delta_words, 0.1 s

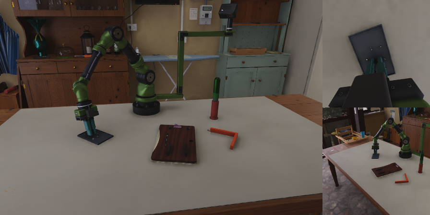R -336 488 932, 17 97 -16, -66 0 -75, 10. Camera 507, 0 36 93, 100 0 0

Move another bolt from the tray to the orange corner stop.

R right 0 tipaway 0 close 3
